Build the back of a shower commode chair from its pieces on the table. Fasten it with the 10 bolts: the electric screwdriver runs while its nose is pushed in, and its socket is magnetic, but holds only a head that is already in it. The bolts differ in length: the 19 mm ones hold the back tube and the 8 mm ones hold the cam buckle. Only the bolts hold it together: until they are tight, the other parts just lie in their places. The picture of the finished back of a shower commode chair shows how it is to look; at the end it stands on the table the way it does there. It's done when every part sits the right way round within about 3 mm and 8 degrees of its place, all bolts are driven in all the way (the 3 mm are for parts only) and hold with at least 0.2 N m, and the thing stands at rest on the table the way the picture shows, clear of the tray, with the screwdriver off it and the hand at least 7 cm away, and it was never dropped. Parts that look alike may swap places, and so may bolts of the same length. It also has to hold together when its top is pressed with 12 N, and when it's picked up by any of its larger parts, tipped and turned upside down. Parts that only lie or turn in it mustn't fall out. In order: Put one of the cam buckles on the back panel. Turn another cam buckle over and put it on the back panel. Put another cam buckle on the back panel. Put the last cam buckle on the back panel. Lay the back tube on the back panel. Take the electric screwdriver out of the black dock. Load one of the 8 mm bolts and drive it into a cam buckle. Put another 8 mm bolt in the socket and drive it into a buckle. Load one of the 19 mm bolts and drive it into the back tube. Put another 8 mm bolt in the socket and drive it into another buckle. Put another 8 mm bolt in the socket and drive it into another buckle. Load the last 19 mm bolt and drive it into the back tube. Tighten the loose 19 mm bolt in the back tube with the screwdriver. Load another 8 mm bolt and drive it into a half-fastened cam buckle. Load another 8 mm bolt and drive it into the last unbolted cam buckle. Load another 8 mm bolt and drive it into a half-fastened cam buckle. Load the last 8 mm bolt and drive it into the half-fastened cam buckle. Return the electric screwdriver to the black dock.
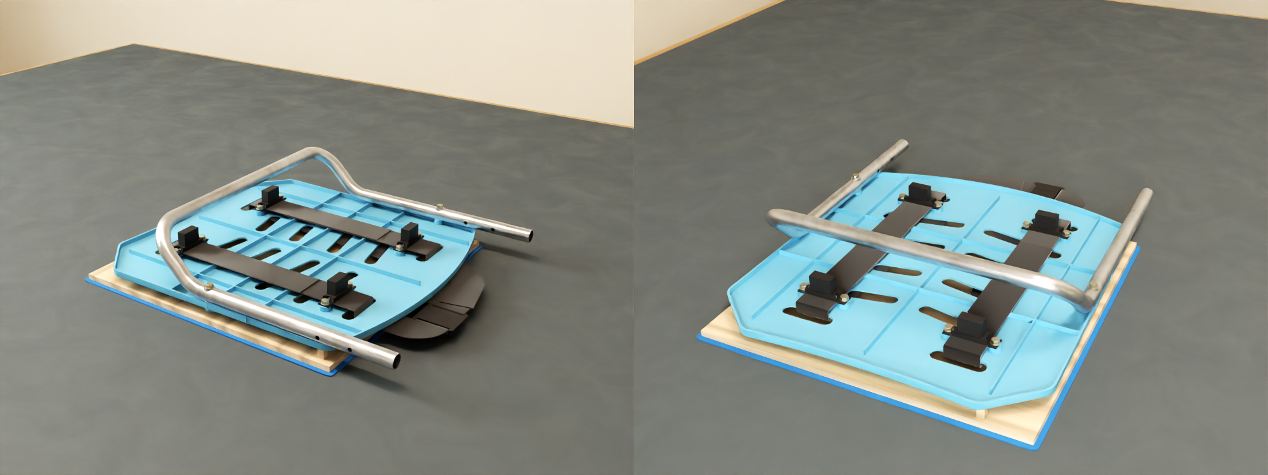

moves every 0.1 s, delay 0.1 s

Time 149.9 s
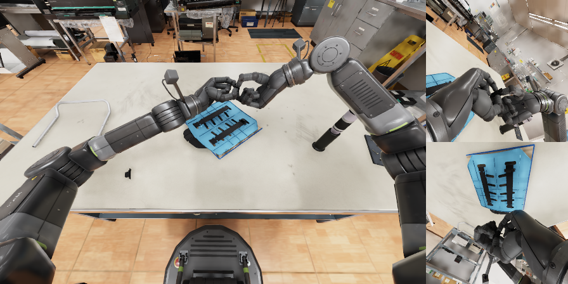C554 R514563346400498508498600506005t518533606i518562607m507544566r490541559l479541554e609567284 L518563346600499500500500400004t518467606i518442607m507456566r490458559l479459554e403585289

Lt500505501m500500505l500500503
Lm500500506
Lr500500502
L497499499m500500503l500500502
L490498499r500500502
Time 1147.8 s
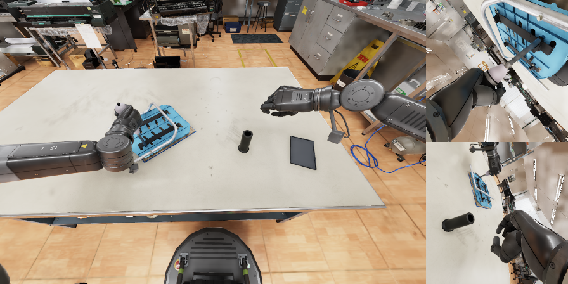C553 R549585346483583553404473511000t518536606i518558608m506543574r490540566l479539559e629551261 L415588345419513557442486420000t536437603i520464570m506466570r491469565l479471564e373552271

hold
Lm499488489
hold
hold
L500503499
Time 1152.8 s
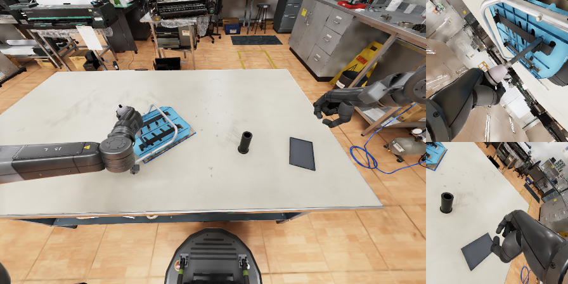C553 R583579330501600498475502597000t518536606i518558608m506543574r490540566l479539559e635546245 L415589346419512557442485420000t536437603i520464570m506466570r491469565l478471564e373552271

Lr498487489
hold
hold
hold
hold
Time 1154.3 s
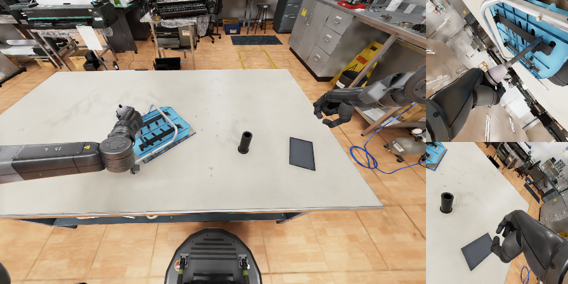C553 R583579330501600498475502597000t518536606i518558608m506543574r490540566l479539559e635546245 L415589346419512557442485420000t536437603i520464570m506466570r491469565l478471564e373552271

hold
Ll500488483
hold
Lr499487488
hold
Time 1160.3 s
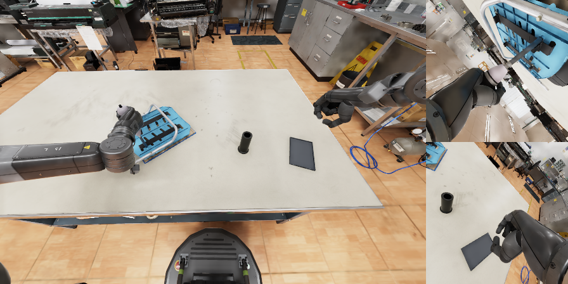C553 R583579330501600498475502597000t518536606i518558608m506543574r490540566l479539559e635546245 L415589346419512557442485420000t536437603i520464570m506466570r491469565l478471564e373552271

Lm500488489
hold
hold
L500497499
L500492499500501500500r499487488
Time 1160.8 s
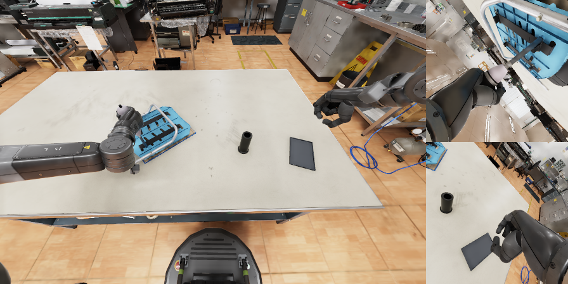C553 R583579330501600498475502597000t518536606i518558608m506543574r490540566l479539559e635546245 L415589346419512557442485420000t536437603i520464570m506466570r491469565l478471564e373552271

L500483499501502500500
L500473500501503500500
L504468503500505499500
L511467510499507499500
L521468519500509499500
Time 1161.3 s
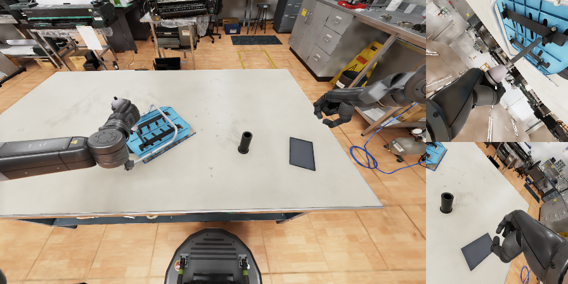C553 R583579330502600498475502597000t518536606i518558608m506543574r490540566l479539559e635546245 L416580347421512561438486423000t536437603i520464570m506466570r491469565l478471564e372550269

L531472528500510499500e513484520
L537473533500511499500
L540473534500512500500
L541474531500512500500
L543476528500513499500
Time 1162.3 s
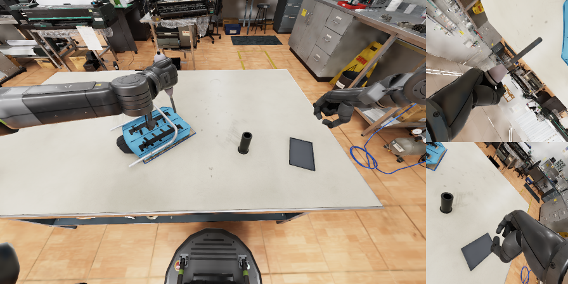C553 R583579330501600498475502597000t518536606i518558608m506543574r490540566l479539559e635546245 L455559372451512587413486453000t536437603i520464570m506466570r491469565l479471564e387538287

L554490502500517500500
L555491497500517500500
L555495493499516500500
L555497490499516499500
L554497488500515499500
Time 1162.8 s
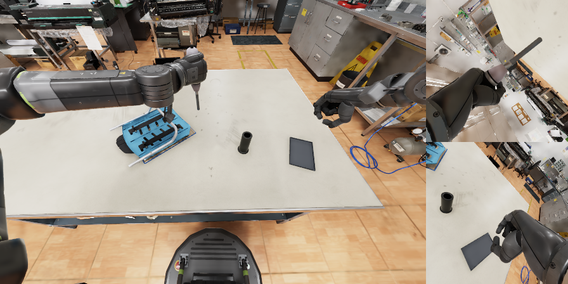C553 R583579330501600498475502597000t518536606i518558608m506543574r490540566l479539559e635545244 L485555372478512597403486480000t536437603i520464570m505466570r491469565l479471564e400535296

L553501485500515499500r498487489e524498514
Re500500501 L552502482500515500500
L551505479499514500500
L551505476500514500500
L550509474499513499500
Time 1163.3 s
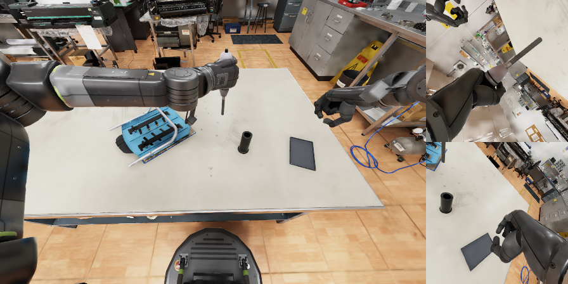C553 R583579330501600498475502597000t518536606i518558608m506543574r490540566l479539559e634545244 L508556365499511599401486500000t536437603i520464570m505466570r491469565l479471564e409534301

L549508474500513499500
L545509476499511500500m500488490
L540513478500510500500
L528514484500508500500
L514515491
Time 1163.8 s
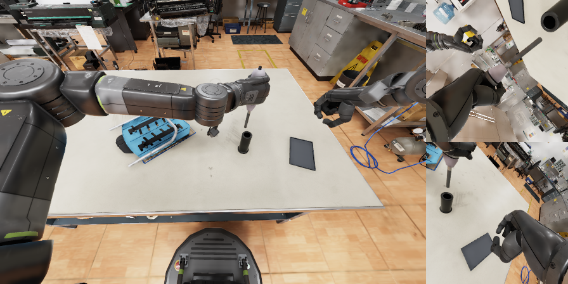C553 R583579330501600498475502597000t518536606i518558608m506543574r490540566l479539559e634545244 L530562355517511598403486519000t536437603i520464570m506466570r491469565l479471564e422539307

R498498499 L503511496
hold
L498500499499500500500
L499498499
hold
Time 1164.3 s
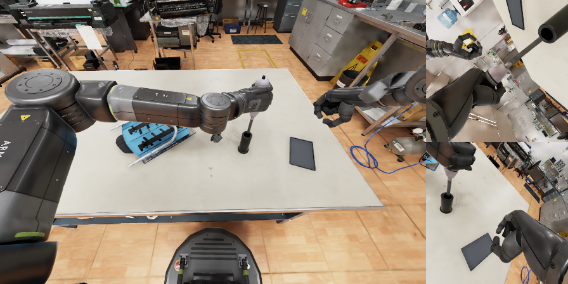C553 R583579330501600498475502597000t518536606i518558608m506543574r490540566l479539559e634545244 L533566353520511597403486521000t536437603i520464570m506466570r491469565l479471564e424543308

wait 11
Lr499487488
hold
hold
Lm499488489
hold
L499503498l499489483
L499509498
L499521498e502514502
L499530499
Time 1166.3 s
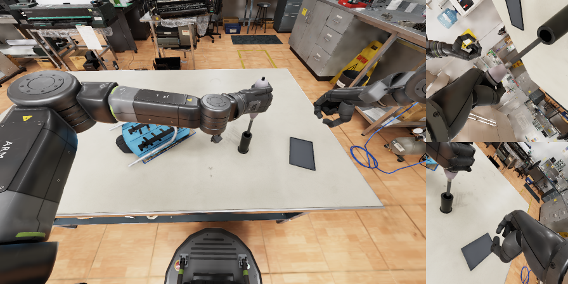C553 R583579330501600498475502597000t518536606i518558608m506543574r490540566l479539559e634545244 L533568353520511597403486521000t536437603i520464570m505466570r491469565l478471564e424545308

L499537499m500488489
L499537498r498487489
L499532498
L499526498
L499514499
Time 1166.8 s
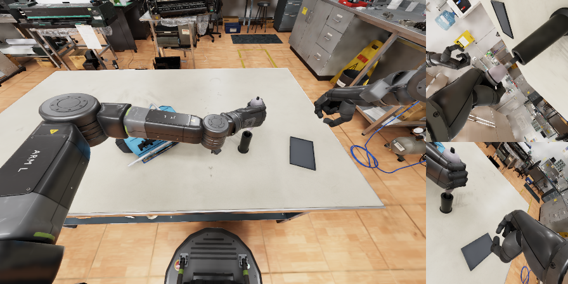C553 R583578329501600498475502597000t518536606i518558608m506543574r490540566l479539559e634545244 L533584353519511597403486521000t536437603i520464570m505466570r491469565l478471564e425557308

hold
hold
Ll500488483
hold
L499498499
Lm500488490
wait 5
L499499499
L498501499
L498502499
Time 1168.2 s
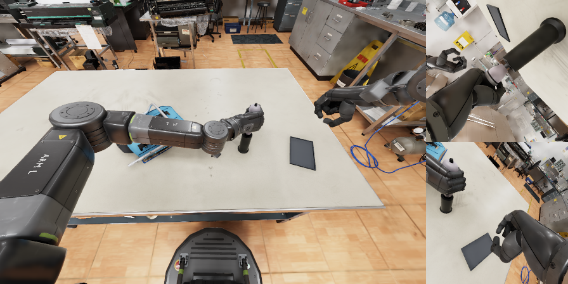C553 R583578329501600498475502597000t518536606i518558608m506543574r490540566l479539559e634545244 L533588353520511597403486521000t536437603i520464570m506466570r491469565l479471564e425561308

L498503499
L499503499
L499503499
L499502499
L499501499
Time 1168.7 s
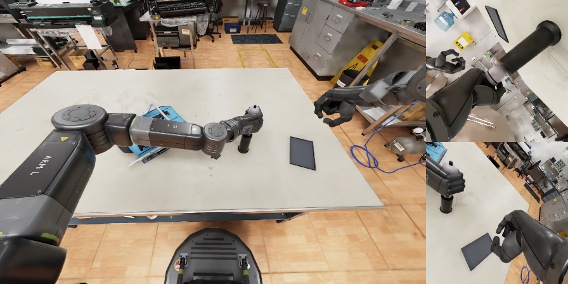C553 R583578329501600498475502597000t518536606i518558608m506543574r490540566l479539559e634545244 L532590353520511597403486521000t536437603i520464570m506466570r491469565l479471564e425563307

Lm499488489
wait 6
L499499499
L499500499
L499502499e502498500
L499502498
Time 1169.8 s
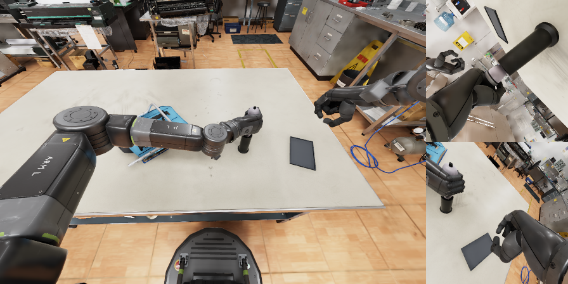C553 R583578329501600498475502597000t518536606i518558608m506543574r490540566l479539559e634545244 L532591353520511597403486521000t536437603i520464570m505466570r491469565l479471564e425564307

L499502498r499487488
L499502498
L499501499
hold
Lm500488490
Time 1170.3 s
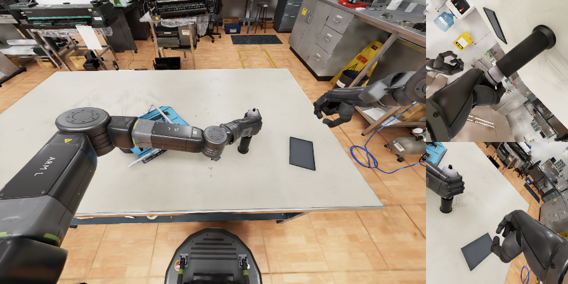C553 R583579330501600498475502597000t518536606i518558608m506543574r490540566l479539559e634545245 L532593353519512597403486521000t536437603i520464570m505466570r491469565l479471564e425564307

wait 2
Ll499489484
hold
L499500498i501494494m500495495r499494494l499493491
Lt499501502i501498500m500495496
Lt497513512i500499523m500498508r499497500l501496495
L499500499t494538523i501478548m499478539r499491528l501497508
Lt485558519i503440550m499452552r497464551l498481535
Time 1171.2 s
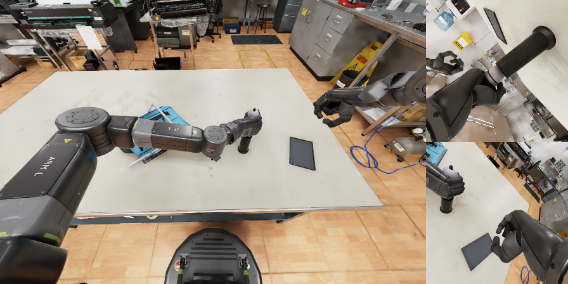C553 R583579330501600498475502597000t518536606i518558608m506543574r490540566l479539559e634545245 L532593353519512597403486521000t535441607i520464577m505465573r491469568l477470566e425564307

Lt483557508i502438529m499435540r497430549l494445540
Li499461505m499457515r497441525l495435525
L498499500501500500500t493519496i499486497r500468503l496452502
Li499492498m500489499r500486498l501480494
Lt498504499r500491498l501490495
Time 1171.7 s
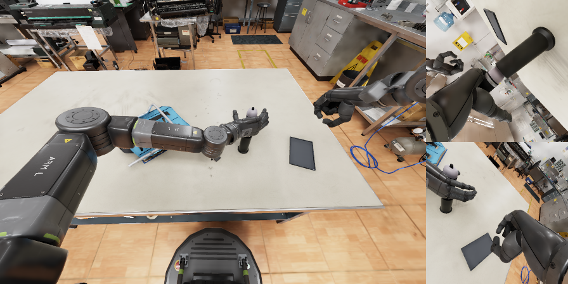C553 R583579330501600498475502597000t518536606i518558608m506543574r490540566l479539559e634545245 L532593353520512597403486521093t517510624i521401626m504402626r487401623l471403606e425564307

hold
L499498499
L498498493
L496497484
L494496472
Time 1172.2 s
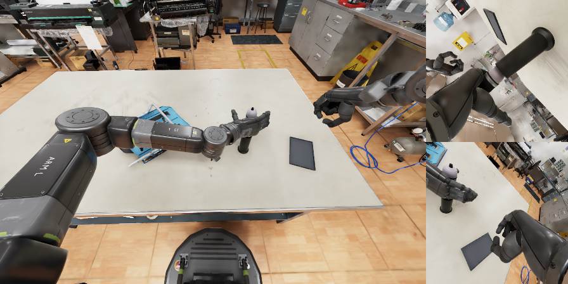C553 R583579330501600498475502597000t518536606i518558608m506543574r490540566l479539559e634545245 L532593352519512597403486521096t515512623i521396625m504394625r487394621l472395602e424565307

L493494463
L492494458e496500499
L492494457
L492492457
L492490457
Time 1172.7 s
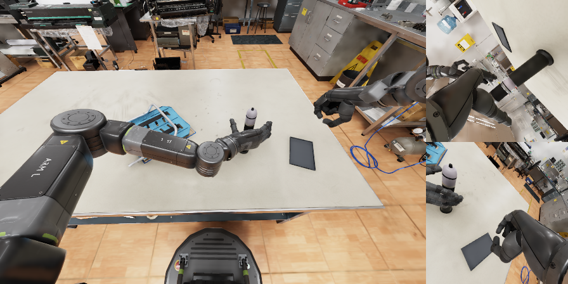C553 R583579330501600498475502597000t518536606i518558608m506543574r490540566l479539559e634545245 L529591336520512597403486521096t515512623i521396625m504394625r487394621l472395602e422565307

L492489462e504499501
L493490470
L496493482
hold
hold
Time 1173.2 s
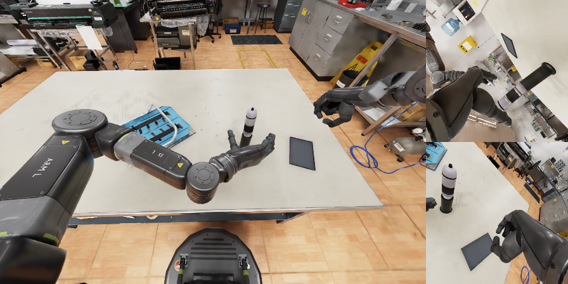C553 R583579330501600498475502597000t518536606i518558608m506543574r490540566l479539559e634545245 L526587321520512597403486521096t515512623i521396625m504394625r487393621l472395602e423565307

hold
hold
hold
hold
hold
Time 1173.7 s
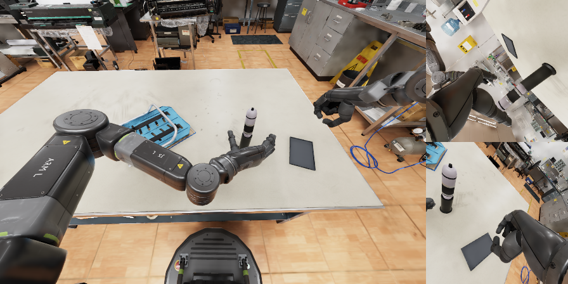C553 R583579330501600498475502597000t518536606i518558608m506543574r490540566l479539559e634545245 L526587321520512597403486521096t515512623i521396625m504394625r487393621l472395602e423565307

hold
hold
hold
hold
hold
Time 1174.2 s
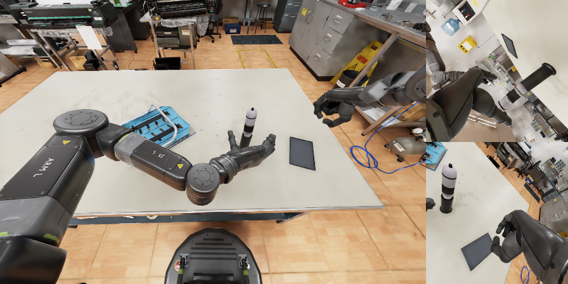C553 R583579330501600498475502597000t518536606i518558608m506543574r490540566l479539559e634545245 L526587321520512597403486521096t515512623i521396625m504394625r487393621l472395602e423565307

done
